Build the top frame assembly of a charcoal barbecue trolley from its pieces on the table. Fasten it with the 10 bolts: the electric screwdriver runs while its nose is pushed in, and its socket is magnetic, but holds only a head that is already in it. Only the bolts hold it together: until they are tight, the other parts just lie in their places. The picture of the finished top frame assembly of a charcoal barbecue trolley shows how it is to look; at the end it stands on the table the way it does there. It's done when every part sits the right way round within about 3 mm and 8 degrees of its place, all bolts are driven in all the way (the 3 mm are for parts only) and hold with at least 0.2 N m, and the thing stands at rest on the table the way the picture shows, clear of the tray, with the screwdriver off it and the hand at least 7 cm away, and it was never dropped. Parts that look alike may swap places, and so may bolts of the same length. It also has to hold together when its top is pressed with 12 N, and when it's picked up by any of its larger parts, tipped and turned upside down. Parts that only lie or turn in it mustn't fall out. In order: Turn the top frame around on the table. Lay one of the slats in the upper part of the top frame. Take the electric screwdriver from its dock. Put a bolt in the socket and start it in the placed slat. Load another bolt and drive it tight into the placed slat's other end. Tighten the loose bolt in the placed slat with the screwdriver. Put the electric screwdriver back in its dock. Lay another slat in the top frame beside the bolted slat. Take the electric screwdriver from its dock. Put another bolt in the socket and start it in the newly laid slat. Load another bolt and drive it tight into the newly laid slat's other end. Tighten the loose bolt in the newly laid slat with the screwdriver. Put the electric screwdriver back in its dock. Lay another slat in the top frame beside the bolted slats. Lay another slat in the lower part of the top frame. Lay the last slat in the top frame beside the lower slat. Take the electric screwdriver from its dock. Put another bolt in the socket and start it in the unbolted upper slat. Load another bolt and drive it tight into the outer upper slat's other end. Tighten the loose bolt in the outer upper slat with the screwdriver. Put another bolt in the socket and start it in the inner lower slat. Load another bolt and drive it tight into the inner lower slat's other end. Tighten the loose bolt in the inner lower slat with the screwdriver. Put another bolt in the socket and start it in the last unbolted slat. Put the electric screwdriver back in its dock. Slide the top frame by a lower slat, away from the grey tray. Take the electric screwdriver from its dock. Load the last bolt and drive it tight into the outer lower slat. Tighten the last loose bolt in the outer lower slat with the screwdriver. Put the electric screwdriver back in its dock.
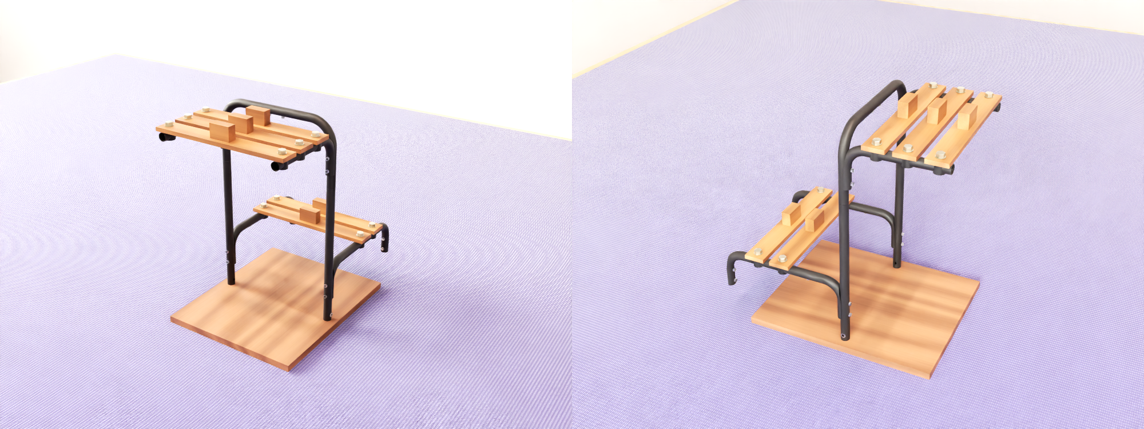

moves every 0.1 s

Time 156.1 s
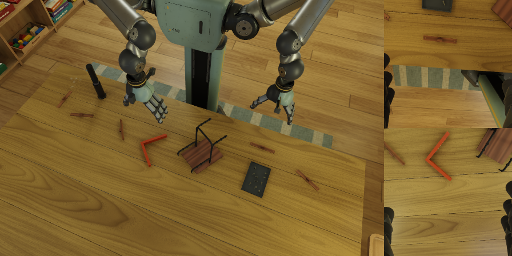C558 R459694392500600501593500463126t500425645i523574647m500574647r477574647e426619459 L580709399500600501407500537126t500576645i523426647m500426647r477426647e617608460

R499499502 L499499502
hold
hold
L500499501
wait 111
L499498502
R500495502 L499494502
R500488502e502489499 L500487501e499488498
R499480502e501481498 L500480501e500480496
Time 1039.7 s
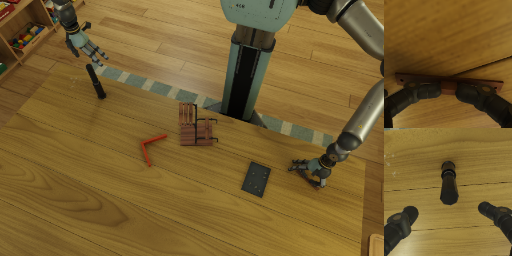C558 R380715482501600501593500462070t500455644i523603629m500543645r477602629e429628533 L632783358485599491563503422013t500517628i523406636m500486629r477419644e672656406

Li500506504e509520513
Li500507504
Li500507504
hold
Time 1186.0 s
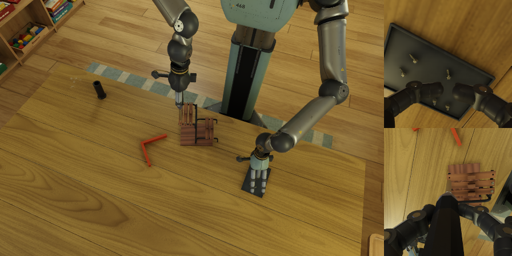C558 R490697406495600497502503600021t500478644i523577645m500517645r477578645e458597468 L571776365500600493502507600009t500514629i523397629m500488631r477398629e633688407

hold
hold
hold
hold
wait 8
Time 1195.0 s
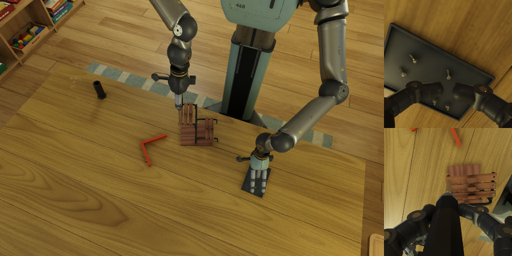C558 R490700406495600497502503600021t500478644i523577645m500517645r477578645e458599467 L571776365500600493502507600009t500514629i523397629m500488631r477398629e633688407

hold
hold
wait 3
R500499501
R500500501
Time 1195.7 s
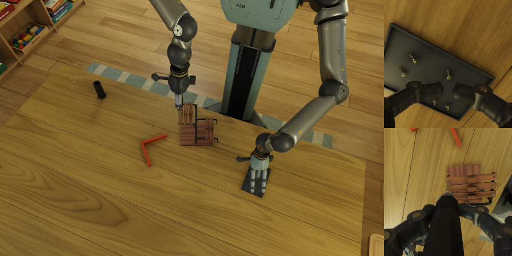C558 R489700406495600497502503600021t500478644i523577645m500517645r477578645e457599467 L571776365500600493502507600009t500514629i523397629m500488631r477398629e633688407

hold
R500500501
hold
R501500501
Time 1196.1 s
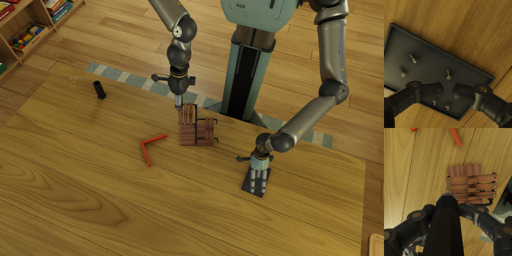C558 R489701406495600497502503600021t500478644i523577645m500517645r477578645e457600467 L571776365500600493502507600009t500514629i523397629m500488631r477398629e633688407

hold
R501500501
R500498501
hold
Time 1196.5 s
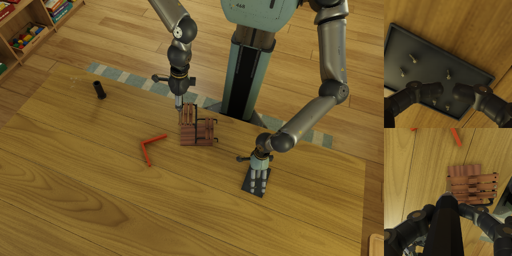C558 R489702406495600497502503600021t500478644i523577645m500517645r477578645e458600467 L571776365500600493502507600009t500514629i523397629m500488631r477398629e633688407

hold
hold
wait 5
R501499502
hold
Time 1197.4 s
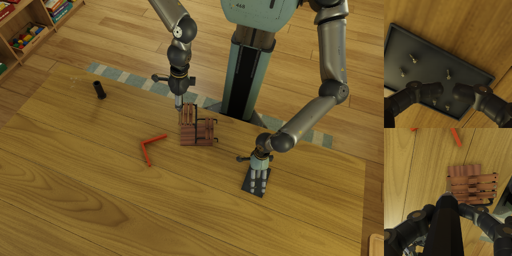C558 R490702406495600497502503600021t500478644i523577645m500517645r477578645e457600467 L571776365500600493502507600009t500514629i523397629m500488631r477398629e633688407

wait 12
R500497501
R500495500
R501495500
R501496500
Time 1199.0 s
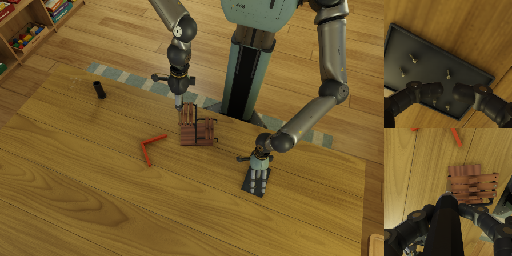C558 R489701406495600497502503600021t500478644i523577645m500517645r477578645e458599467 L571776365500600493502507600009t500514629i523397629m500488631r477398629e633688407

hold
hold
hold
hold
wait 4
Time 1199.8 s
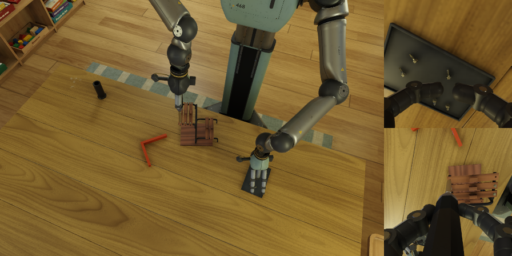C558 R489700406495600497502503600021t500478644i523577645m500517645r477578645e458599467 L571776365500600493502507600009t500514629i523397629m500488631r477398629e633688407

hold
hold
hold
hold
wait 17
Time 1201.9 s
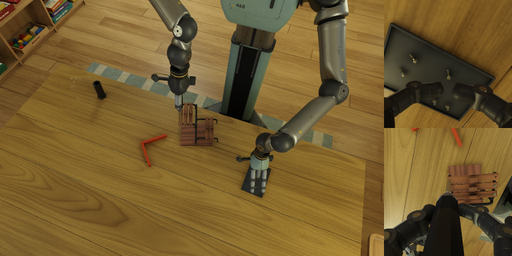C558 R489700406495600497502503600021t500478644i523577645m500517645r477578645e458599467 L571776365500600493502507600009t500514629i523397629m500488631r477398629e633688407

R501499501
R501500501
hold
R500499501
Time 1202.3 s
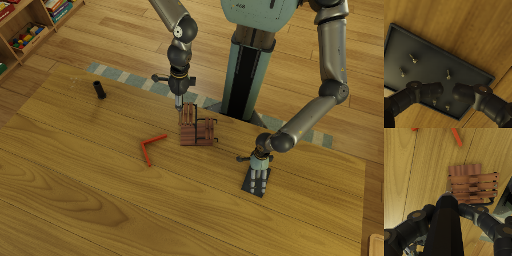C558 R490701405495600497502503600021t500478644i523577645m500517645r477578645e458600467 L571776365500600493502507600009t500514629i523397629m500488631r477398629e633688407

R500500502
hold
R500500502
R501500501
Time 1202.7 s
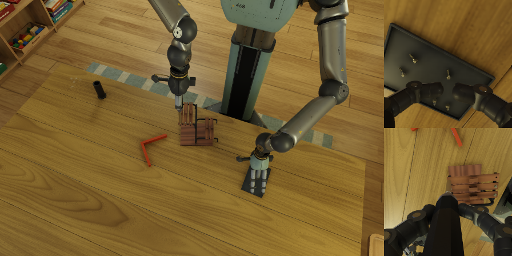C558 R489701406495600497502503600021t500478644i523577645m500517645r477578645e458600467 L571776365500600493502507600009t500514629i523397629m500488631r477398629e633688407

R501500501
R500498502
hold
hold
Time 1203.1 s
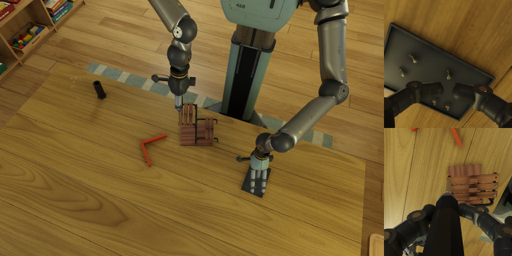C558 R489701406495600497502503600021t500478644i523577645m500517645r477578645e458600467 L571776365500600493502507600009t500514629i523397629m500488631r477398629e633688407

hold
R501498501
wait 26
R501497502
R501496502
R501495503
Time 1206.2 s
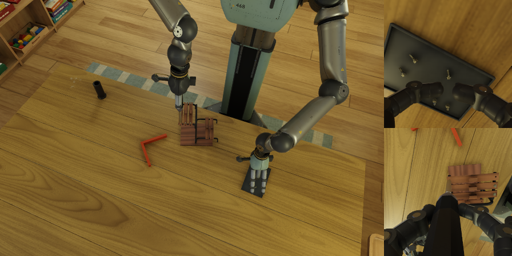C558 R490701406495600497502503600021t500478644i523577645m500517645r477578645e458600467 L571776365500600493502507600009t500514629i523397629m500488631r477398629e633688407

R501496503
hold
hold
hold
hold
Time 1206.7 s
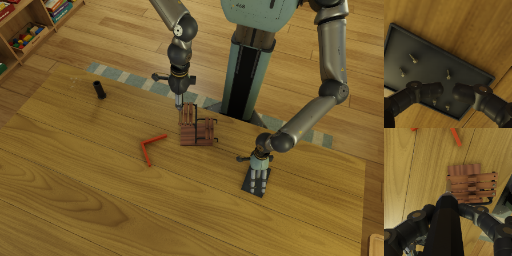C558 R490700406495600497502503600021t500478644i523577645m500517645r477578645e458599467 L571776365500600493502507600009t500514629i523397629m500488631r477398629e633688407

hold
hold
hold
hold
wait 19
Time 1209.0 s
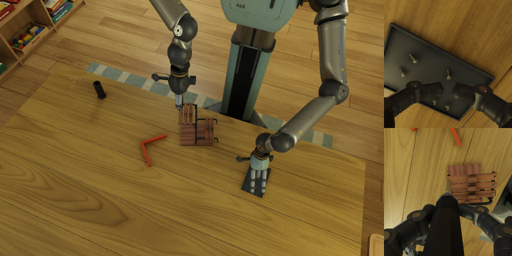C558 R490700406495600497502503600021t500478644i523577645m500517645r477578645e458599467 L571776365500600493502507600009t500514629i523397629m500488631r477398629e633688407

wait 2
R500499502
R500500502
R500500501
R500500501
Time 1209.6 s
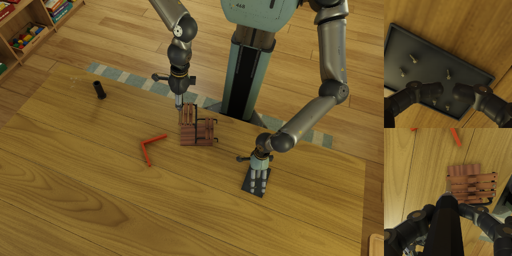C558 R490701406495600497502503600021t500478644i523577645m500517645r477578645e457600467 L571776365500600493502507600009t500514629i523397629m500488631r477398629e633688407

R501500501
R501500502
hold
R500500501
hold
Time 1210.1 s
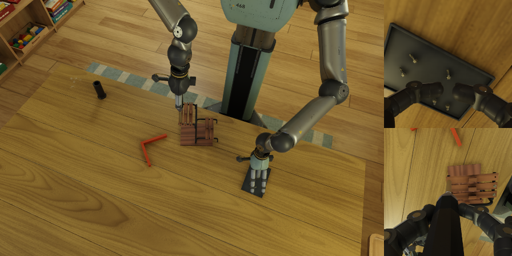C558 R490701406495600497502503600021t500478644i523577645m500517645r477578645e457600467 L571776365500600493502507600009t500514629i523397629m500488631r477398629e633688407

R500498502
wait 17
R501498501
R501497501
R501494501
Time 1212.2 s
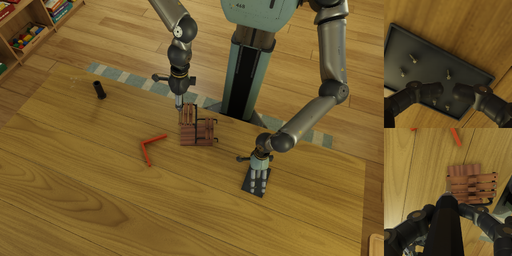C558 R490701406495600497502503600021t500478644i523577645m500517645r477578645e457600467 L571776365500600493502507600009t500514629i523397629m500488631r477398629e633688407

R500490500
R501488500
R502488501501500500500
R501491501
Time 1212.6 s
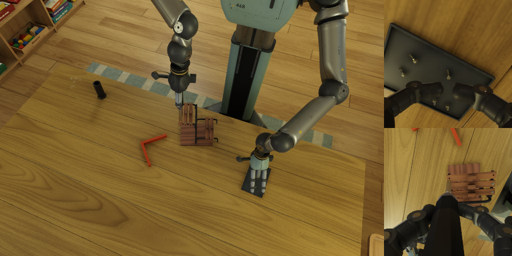C558 R490697406495600498502503600021t500478644i523577645m500517645r477578645e458598468 L571776365500600493502507600009t500514629i523397629m500488631r477398629e633688407

R501494500
hold
hold
R500500502
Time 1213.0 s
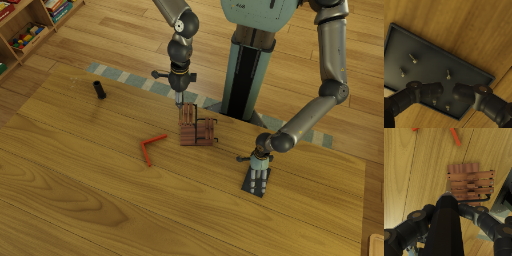C558 R490696406495600498502502600021t500478644i523577645m500517645r477578645e459597467 L571776365500600493502507600009t500514629i523397629m500488631r477398629e633688407

hold
hold
hold
hold
hold
